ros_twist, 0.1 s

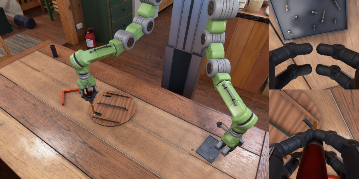R 612 -256 950, -3 1 -100, 86 -51 -3, 0, tips 19 -6 146, 18 6 145, -18 10 146, -18 -11 146. L 435 472 830, 0 0 -100, -92 40 -1, 4, tips 18 10 131, 18 -10 131, -18 -11 131, -18 10 131. Base. Camera 1107 384 1710, -61 -42 -68, -56 83 0

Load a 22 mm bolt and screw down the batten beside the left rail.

right_twist: {linear: {x: 0.000, y: 0.000, z: 0.000}, angular: {x: 0.00, y: 0.00, z: 0.00}}
right_gripper: {position: 0.000}
right_thumb: {thumb_x: 0.000, thumb_y: 0.000, thumb_z: 0.000}
right_index: {index_x: 0.000, index_y: 0.000, index_z: 0.000}
right_middle: {middle_x: 0.000, middle_y: 0.000, middle_z: 0.000}
right_ring: {ring_x: 0.000, ring_y: 0.000, ring_z: 0.000}
left_twist: {linear: {x: 0.000, y: 0.000, z: 0.000}, angular: {x: 0.00, y: 0.00, z: 0.00}}
left_gripper: {position: 0.004}
left_thumb: {thumb_x: 0.000, thumb_y: 0.000, thumb_z: 0.000}
left_index: {index_x: 0.000, index_y: 0.000, index_z: 0.000}
left_middle: {middle_x: 0.000, middle_y: 0.000, middle_z: 0.000}
left_ring: {ring_x: 0.000, ring_y: 0.000, ring_z: 0.000}
cmd_vel: {linear: {x: 0.000, y: 0.000}, angular: {z: 0.00}}
